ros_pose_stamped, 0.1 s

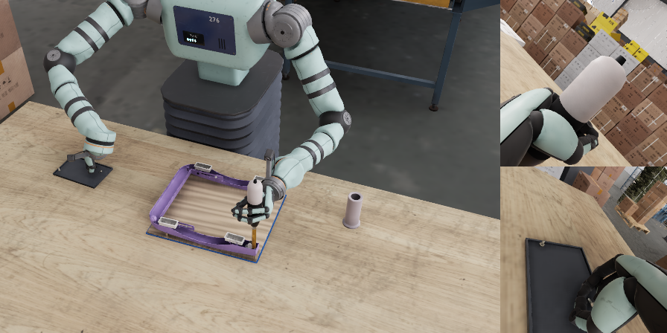R 431 -241 7, 12 -12 -99, -74 -67 0, 0, tips 15 33 90, 16 44 91, 6 38 55. L 590 303 178, 71 -71 1, -71 -71 4, 0, tips 13 -32 102, 17 -37 103, 3 -36 101. Base. Camera 1477 688 1132, -71 -28 -64, -37 93 1
right_pose: {position: {x: 0.4311, y: -0.2413, z: 0.0074}, orientation: {x: 0.911, y: -0.402, z: 0.078, w: 0.034}}
right_gripper: {position: 0.0000}
right_thumb: {thumb_x: 0.0146, thumb_y: 0.0330, thumb_z: 0.0898}
right_index: {index_x: 0.0164, index_y: 0.0437, index_z: 0.0914}
right_middle: {middle_x: 0.0057, middle_y: 0.0376, middle_z: 0.0551}
left_pose: {position: {x: 0.5899, y: 0.3031, z: 0.1785}, orientation: {x: 0.656, y: -0.257, z: 0.651, w: 0.283}}
left_gripper: {position: 0.0000}
left_thumb: {thumb_x: 0.0126, thumb_y: -0.0317, thumb_z: 0.1019}
left_index: {index_x: 0.0171, index_y: -0.0366, index_z: 0.1031}
left_middle: {middle_x: 0.0035, middle_y: -0.0356, middle_z: 0.1009}
base: {forward: 0.0000, left: 0.0000, turn_left: 0.000}

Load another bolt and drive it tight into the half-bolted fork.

right_thumb: {thumb_x: 0.0157, thumb_y: 0.0400, thumb_z: 0.0858}
right_index: {index_x: 0.0174, index_y: 0.0357, index_z: 0.0864}
left_pose: {position: {x: 0.5898, y: 0.3033, z: 0.1783}, orientation: {x: 0.655, y: -0.257, z: 0.651, w: 0.284}}
left_thumb: {thumb_x: 0.0196, thumb_y: -0.0487, thumb_z: 0.0949}
left_index: {index_x: 0.0152, index_y: -0.0157, index_z: 0.0888}
left_middle: {middle_x: 0.0037, middle_y: -0.0352, middle_z: 0.1009}
